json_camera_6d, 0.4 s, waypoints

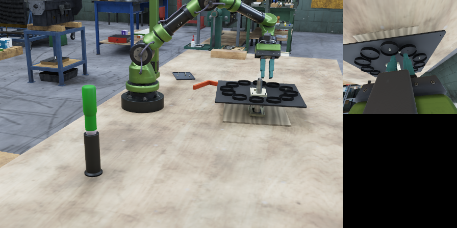R 380 -155 1594, -5 99 -10, 100 4 -8, 21. Camera 504, 1 -94 -33
{"arm": {"position": [0.380, -0.155, 1.594], "rotation": [0.071, 0.107, 0.992, 0.996, 0.043, -0.076], "gripper": 0.021}}

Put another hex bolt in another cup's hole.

{"arm": {"position": [0.380, -0.148, 1.597], "rotation": [-0.170, -0.314, 0.934, 0.985, -0.046, 0.164], "gripper": 0.021}}
